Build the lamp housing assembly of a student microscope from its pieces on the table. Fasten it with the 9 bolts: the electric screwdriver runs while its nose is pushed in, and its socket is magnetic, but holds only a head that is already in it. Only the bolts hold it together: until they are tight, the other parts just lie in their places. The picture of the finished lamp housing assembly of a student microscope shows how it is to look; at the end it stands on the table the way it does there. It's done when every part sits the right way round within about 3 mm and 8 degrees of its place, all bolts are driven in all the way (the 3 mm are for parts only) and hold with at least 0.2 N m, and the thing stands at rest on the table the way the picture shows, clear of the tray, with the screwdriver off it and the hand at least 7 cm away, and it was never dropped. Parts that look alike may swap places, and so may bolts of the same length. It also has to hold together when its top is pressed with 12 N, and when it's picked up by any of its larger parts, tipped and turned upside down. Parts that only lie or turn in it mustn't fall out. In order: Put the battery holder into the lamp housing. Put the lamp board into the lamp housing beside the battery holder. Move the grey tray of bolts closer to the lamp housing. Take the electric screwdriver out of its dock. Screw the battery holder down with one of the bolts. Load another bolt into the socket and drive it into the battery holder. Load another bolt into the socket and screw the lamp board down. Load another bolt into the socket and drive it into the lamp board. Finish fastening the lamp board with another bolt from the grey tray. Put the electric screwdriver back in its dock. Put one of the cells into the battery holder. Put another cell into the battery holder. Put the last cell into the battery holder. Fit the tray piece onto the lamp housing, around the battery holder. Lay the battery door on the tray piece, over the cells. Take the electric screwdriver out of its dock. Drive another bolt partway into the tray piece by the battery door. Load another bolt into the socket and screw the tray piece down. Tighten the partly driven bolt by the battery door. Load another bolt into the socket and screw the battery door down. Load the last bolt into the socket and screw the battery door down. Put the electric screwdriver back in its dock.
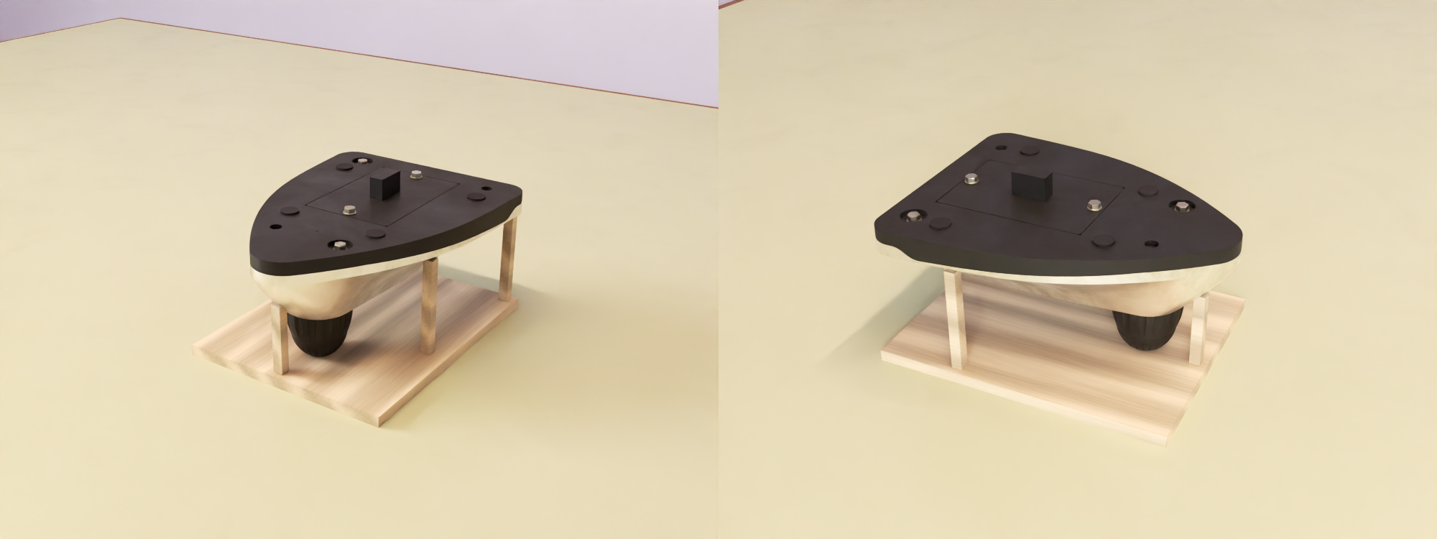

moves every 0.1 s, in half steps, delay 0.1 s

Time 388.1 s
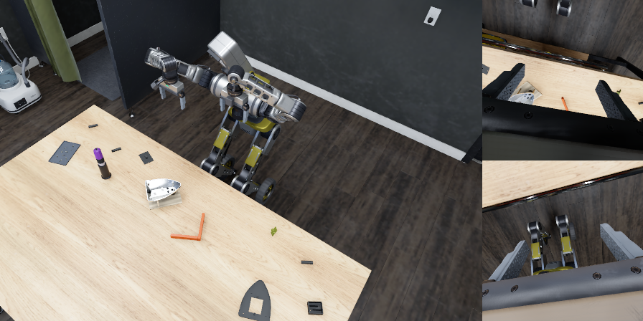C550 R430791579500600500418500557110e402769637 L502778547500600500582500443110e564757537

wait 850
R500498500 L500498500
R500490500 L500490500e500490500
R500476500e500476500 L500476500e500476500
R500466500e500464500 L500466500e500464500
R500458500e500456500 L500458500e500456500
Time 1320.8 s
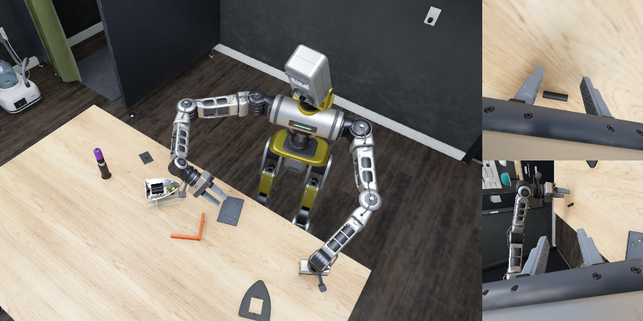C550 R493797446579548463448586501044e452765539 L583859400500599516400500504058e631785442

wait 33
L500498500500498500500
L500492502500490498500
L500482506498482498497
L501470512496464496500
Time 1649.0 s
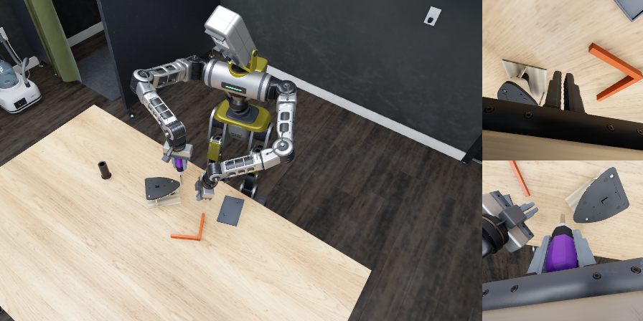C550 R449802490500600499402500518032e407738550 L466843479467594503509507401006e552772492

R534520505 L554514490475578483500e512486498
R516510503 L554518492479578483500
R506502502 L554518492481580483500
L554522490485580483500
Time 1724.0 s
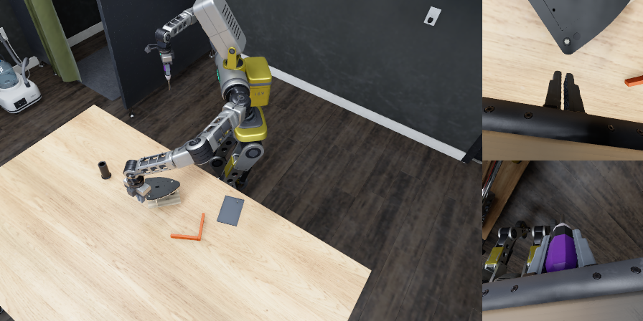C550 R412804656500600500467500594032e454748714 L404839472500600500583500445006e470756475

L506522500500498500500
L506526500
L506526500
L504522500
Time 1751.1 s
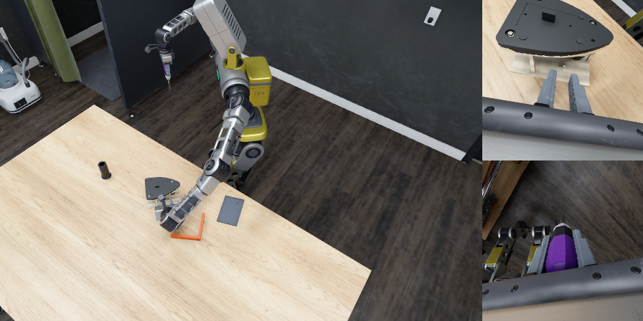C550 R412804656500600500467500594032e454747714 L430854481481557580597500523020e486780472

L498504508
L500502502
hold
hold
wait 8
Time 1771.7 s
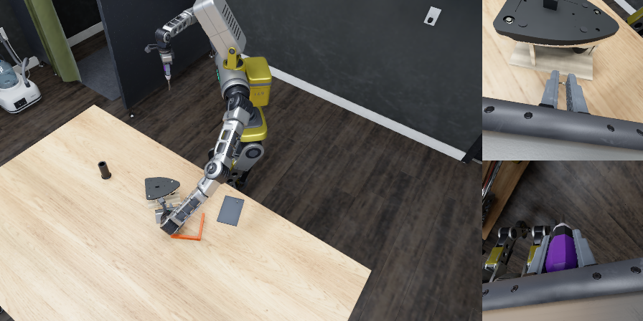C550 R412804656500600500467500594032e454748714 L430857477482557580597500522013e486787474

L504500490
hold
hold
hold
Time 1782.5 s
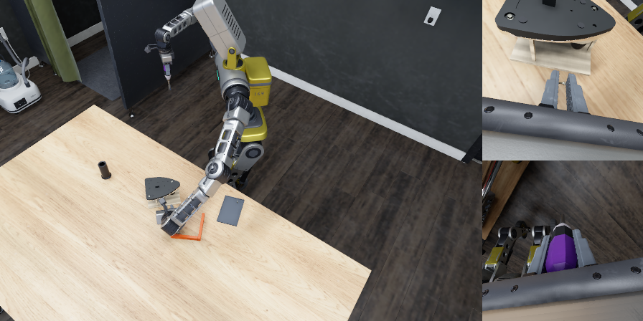C550 R412804656500600500467500594032e454748714 L432856476482560578598500522013e489785472

L535482521470500491500
L541484526462500490500
L547488530456500490500
L557494530452500490500
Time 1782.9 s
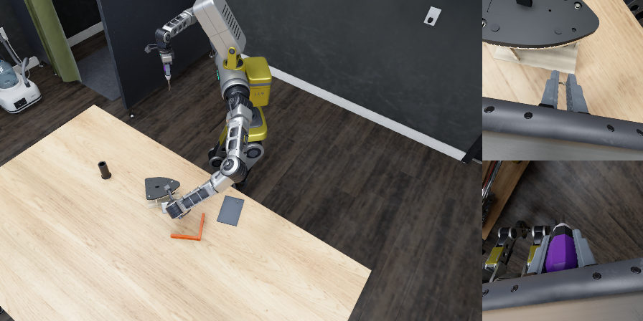C550 R412804656500600500467500594032e454748714 L439852480486578561597500522013e505770466

L563502529447502488500
L563510527445502486500
L557520524447500488500
L545530516458500492500
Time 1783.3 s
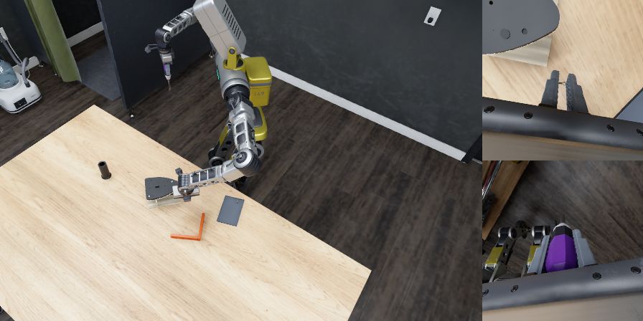C550 R412804656500600500467500594032e454748714 L453852487495597525598500522013e515760465

L532536511470500493500
L518538507484500495500
L508534502492500498500
L504526500
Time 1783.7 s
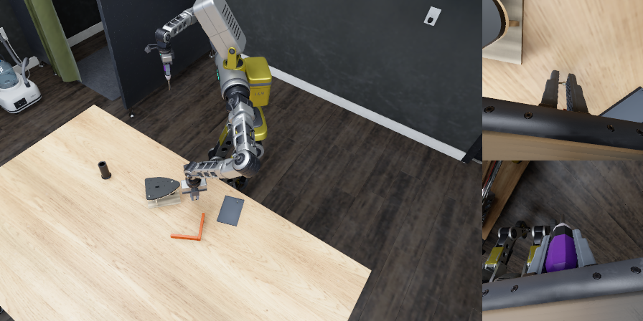C550 R412804656500600500467500594032e454748714 L460859490500600503598500522013e513762465

L500516500
L498508500
L500504500
hold
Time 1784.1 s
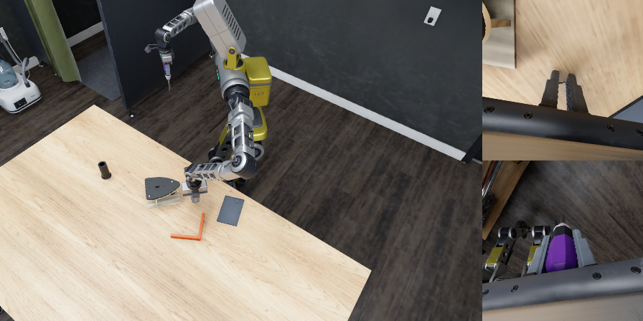C550 R412804656500600500467500594032e454748714 L460864490500600500598500522013e512765465

hold
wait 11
L500500500500500500508
hold
hold
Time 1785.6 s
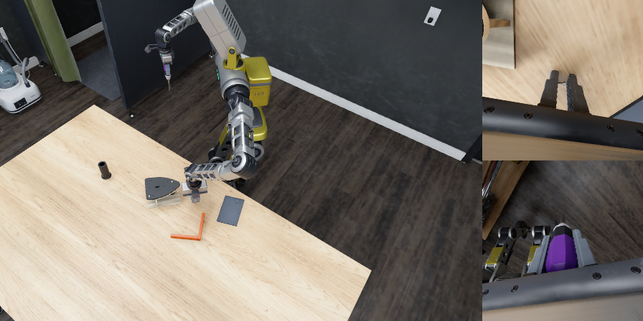C550 R412804656500600500467500594032e454748714 L460864490500600500598500522021e512765465

hold
hold
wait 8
L500496500
L500490500
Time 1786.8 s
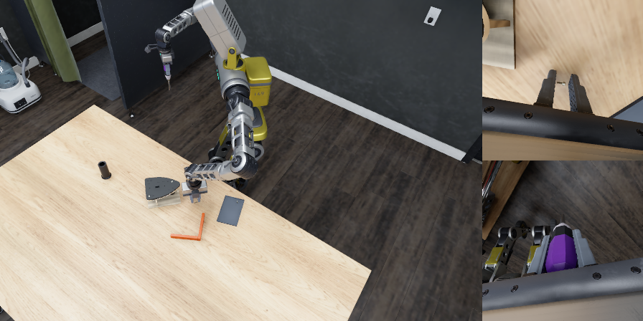C550 R412804656500600500467500594032e454748714 L460864490500600500598500522021e512765465

L500486498
L502484500
L502484500500504500500
L500484500500510500497
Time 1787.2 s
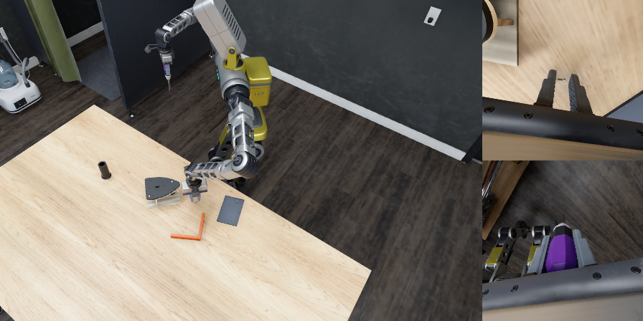C550 R412804656500600500467500594032e454748714 L460861490500600500598500522021e513763465

L498484498500524500500
L498486496500542500497
L498490496500558500500
L498492496500570500497
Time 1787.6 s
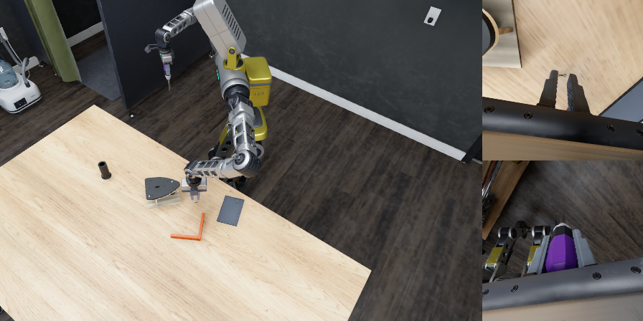C550 R412804656500600500467500594032e454748714 L460858489500600500600500503016e514761465

L498492494500576500500
L498492494500578500500
L498492494500578498500
L496492494500578498497
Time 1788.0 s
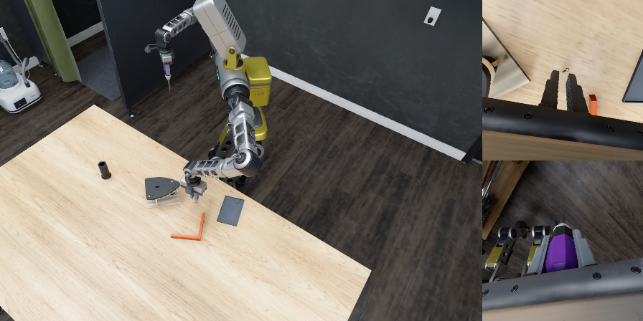C550 R412804656500600500467500594032e454748714 L459856488500600500586500449013e515761465

L496492496500572500500
L498492496500562500497
L500494496500546500500
L498498496500530500504
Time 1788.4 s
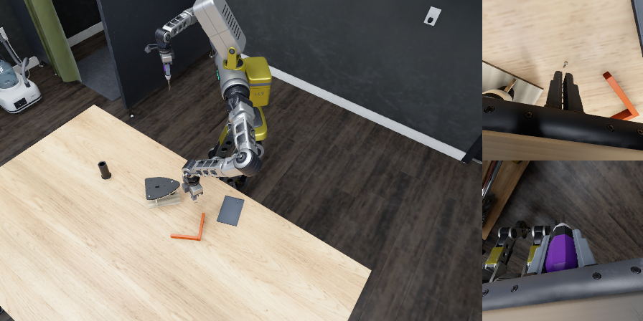C550 R412804656500600500467500594032e454748714 L459854487500600500547500412004e515760465

L498500500500516500500
L500500500
hold
hold
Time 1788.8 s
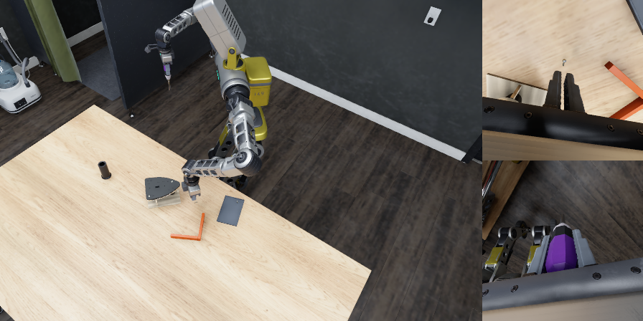C550 R412804656500600500467500594032e454748714 L458854487500600500534500406006e515760465

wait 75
L500506500
L500514500
L500526500
L500534498500498500500
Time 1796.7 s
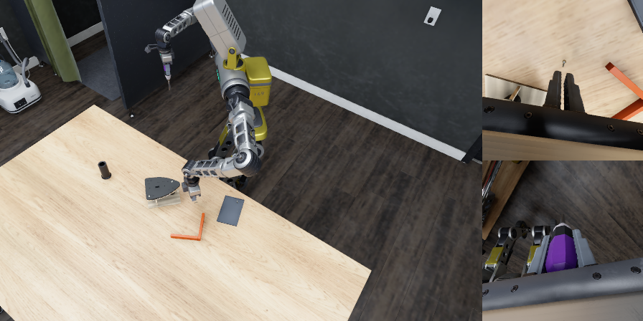C550 R412804656500600500467500594032e454748714 L458855487500600500534500406006e515761465

L500534500
L502530500500498502500
L500520500
L500512500
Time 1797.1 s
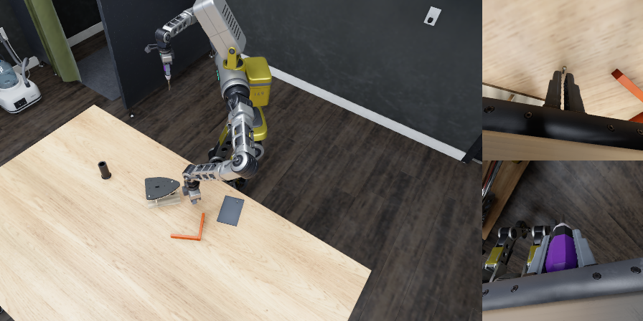C550 R412804656500600500467500594032e454748714 L458862487500600500535500406006e512764465

L500506500
hold
hold
L500500500500500500497
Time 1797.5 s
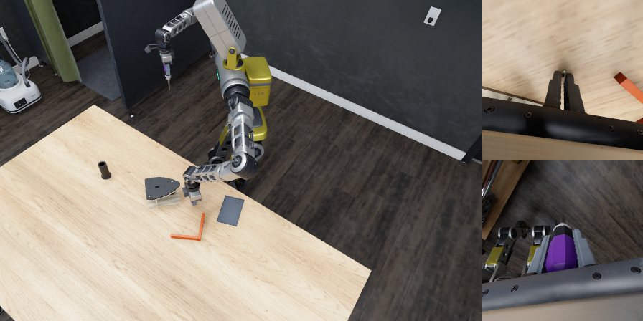C550 R412804656500600500467500594032e454748714 L459864487500600500535500406006e512765465

hold
hold
hold
L500500500500500500497
hold
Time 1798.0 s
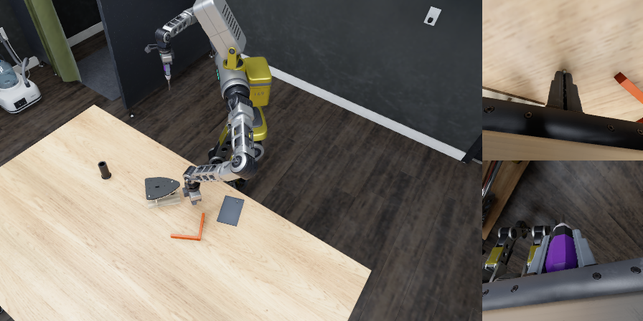C550 R412804656500600500467500594032e454748714 L459864487500600500535500406002e512765465

hold
L500500500500500500504
hold
hold
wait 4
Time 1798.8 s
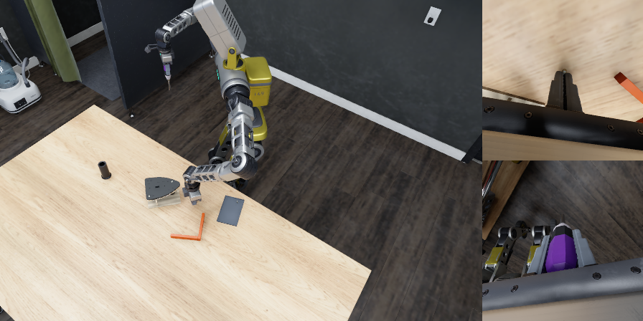C550 R412804656500600500467500594032e454748714 L459864487500600500535500406002e512765465

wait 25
R498496496
R492494490 L500496500
R483490481 L500490500
R475486469 L500484500
R464480457 L500480500
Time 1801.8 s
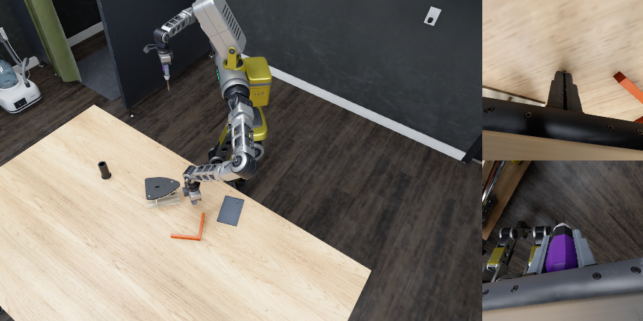C550 R410803653500600500467501594032e451747712 L458863487500600500535500406002e512765465

R456476448 L496472502
R452474448 L492462508
R458476454 L485450513
R466480463 L477438521
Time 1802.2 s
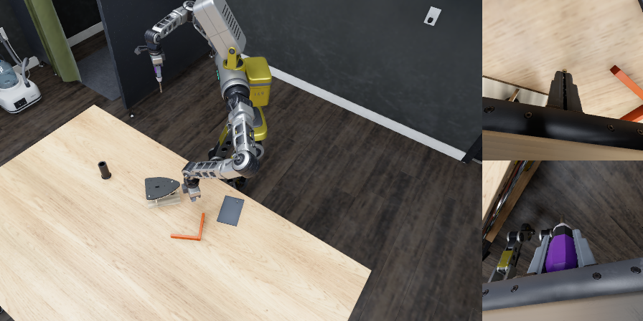C550 R401799643501600500467500594032e440742703 L458857488500600500535500406002e514762465

R477486475 L469426529
R487490485e491488486 L467420533
L467418533
L465418535
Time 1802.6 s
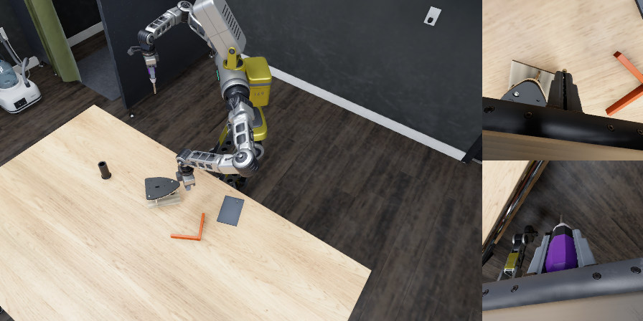C550 R396796637500600500467501594032e435739697 L451841493499600500535500406002e513761465

L463416536e466506499
L463416536
L465418535
L467422533
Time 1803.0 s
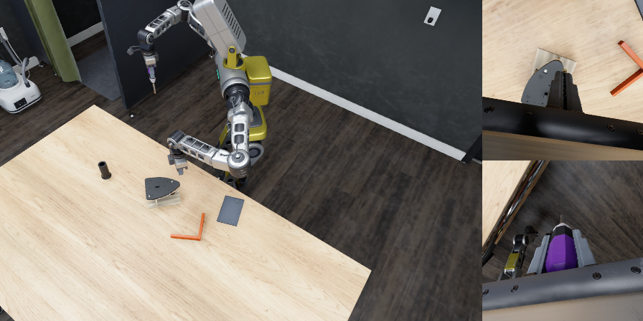C550 R396795637500600500467501594032e435738697 L443822501499600500535500407002e506762465

L469432527e446504504
L477448521
L485462513
L492478508
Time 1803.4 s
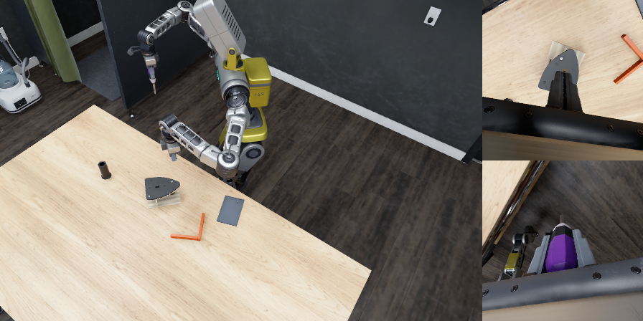C550 R396796637500600500467501594032e435739697 L437807507500600500535500406002e495764466

hold
L498500500
hold
hold
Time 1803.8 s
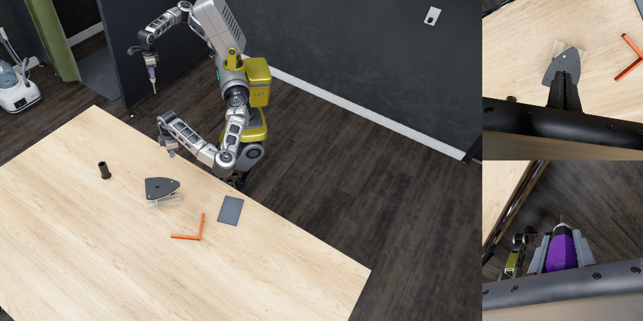C550 R396796637500600500467501594032e435739697 L436804508500600500535500406002e493764466

hold
B500500501
R498498496 L504500498 B500500507
R495498486500496500500 L510500492500496500500 B500500516
R493498476500494500500 L517500483500494500500 B500500525
R491498470500494502500 L523500481502494500500 B500500534
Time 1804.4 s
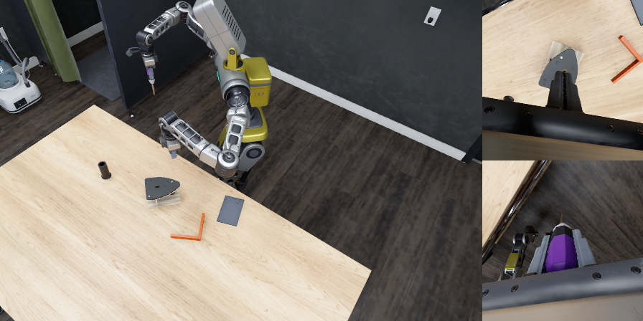C550 R395796634500600499465501594032e432739694 L438804507500600500537500407002e497763466

R493498468500492502500 L525500483502492500500 B500500542
R495498468500492500500 L527500485500492500500 B500500550
R495498468500492500500 L525500485500492500500 B500500557
R497498472500494500500 L523500487500494500500 B500500563
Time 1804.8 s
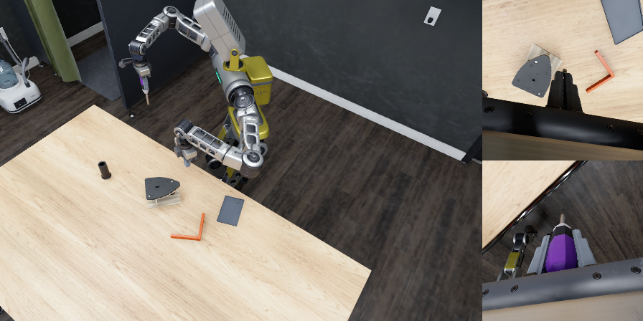C550 R390796611500600500447500585032e417738678 L457804494500600500555500416002e522761465

R499496476500494500500 L524500489500494500500 B500500568
R501496478498494500500 L522500493500494500500 B500500573
R503498480498496502500 L518500495 B500500576
R503498484500496502500 L514500497500498498500 B500500578
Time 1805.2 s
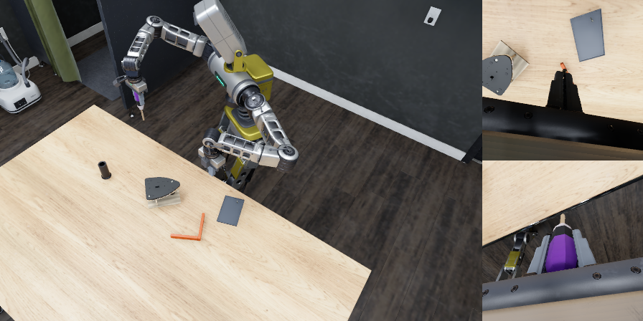C550 R389796584500600500430501571032e401738651 L480804485500600500572500431002e555759473

R502498490 L510500500500496498500 B500500579
R502498494 L508500500 B500500579
B500500578
L500500500 B500500576
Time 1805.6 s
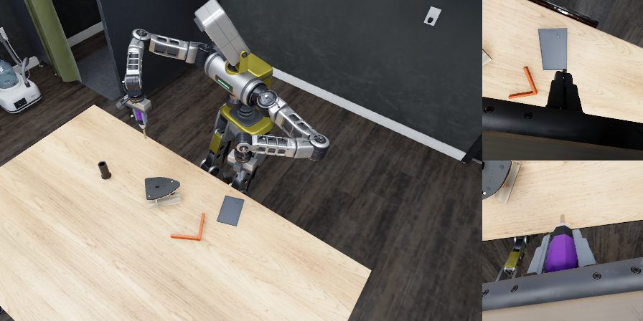C550 R398796549500600500412500547032e391738620 L515804481500600500589500455002e586758489

R498498504 L496500500500502500500 B500500573
R494498508500502500500 L492500498 B500500569
R493498512 L488500497500502500500 B500500564
R491498514500504500500 L484500497500504500500 B500500558
